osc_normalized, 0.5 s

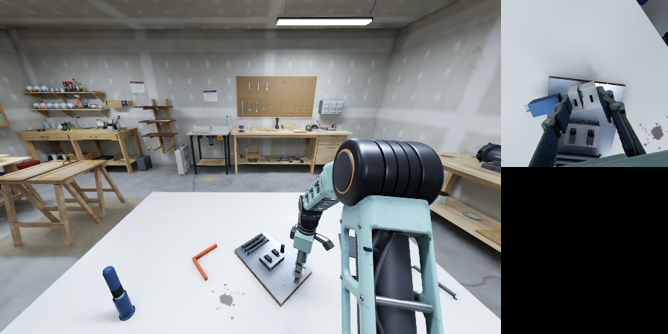R 477 -61 114, -1 1 -100, -88 48 1, 50. Base. Camera 13 135 720, 93 0 -37, 0 -100 0

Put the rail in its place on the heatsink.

[0.013, 0.331, -0.149, -0.005, 0.005, -0.495, 0.42, 0.000, 0.000, 0.000]
